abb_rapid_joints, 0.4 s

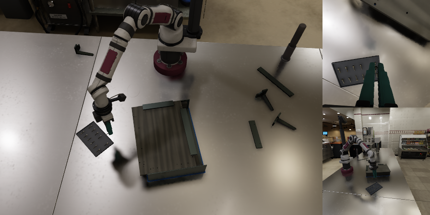R joints 28 48 79 -10 57 9, 456 -220 86, 11 2 -99, 81 57 10, 6. Camera 981 36 1108, -54 -5 -84, -8 100 0
MoveAbsJ [27.8,47.7,78.7,-9.6,56.9,8.7], vmax, fine, tool0;
g_MoveTo 6.0;

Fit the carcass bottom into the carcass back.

MoveAbsJ [27.3,50.3,84.2,-14.2,40.4,9.2], vmax, fine, tool0;
g_MoveTo 0.2;
